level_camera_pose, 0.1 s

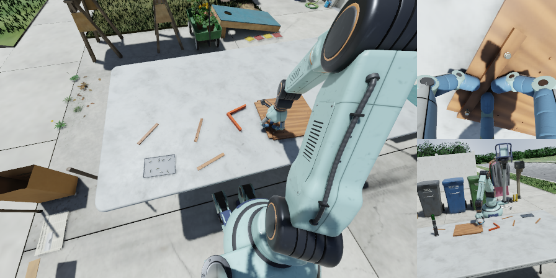R 338 635 420, 10 100 0, 98 -10 15, 16, tips 0 -18 132, 13 8 131, -12 8 131. Base. Head -14 62. Camera 650, 0 88 47, 100 0 0
R585659355510600500598490515016t500500500i500500500m500500500 B500500500 E500500

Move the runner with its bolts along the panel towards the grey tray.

R585659355510600500598490515001t500503499i499498499m501498499 E499499
